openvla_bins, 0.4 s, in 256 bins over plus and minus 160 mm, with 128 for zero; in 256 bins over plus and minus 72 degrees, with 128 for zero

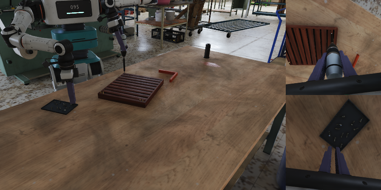R -339 26 1039, 0 88 47, -21 -46 86, 11. L -109 -281 1271, 32 86 40, 18 -47 86, 37. Base. Camera 559, 0 -88 -47

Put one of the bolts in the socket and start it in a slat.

128 128 128 128 128 128 23 124 128 128 128 128 128 1 128 128 128
